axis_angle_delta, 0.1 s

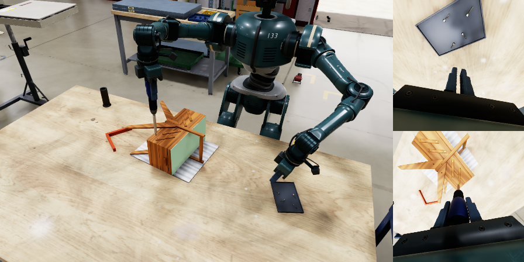R 612 -238 367, -1 0 -100, 56 83 -1, 35. L 546 236 91, 2 -33 -94, 98 -20 9, 9. Base. Camera 1315 269 860, -72 -34 -61, -43 90 1

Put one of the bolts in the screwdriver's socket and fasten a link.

right position: 0.0 0.0 0.1; gripper: 0.1
left position: 0.4 0.6 -0.3; rotation: 0.35 0.29 0.89 9.0; gripper: 1.0
base: 0.0 0.0 0.0
